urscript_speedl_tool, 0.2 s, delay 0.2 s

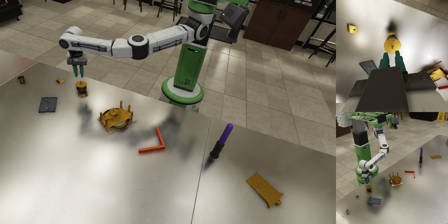R -381 733 1002, 1 100 -2, 99 -1 17, 20. Base. Camera 846, 12 68 73, 99 -17 0

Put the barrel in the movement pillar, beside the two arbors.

speedl(in_tool([-0.002, 0.006, 0.037, 0.01, 0.02, 0.02]), a=5)
rq_move(202)
set_base([0.000, 0.000, 0.00])
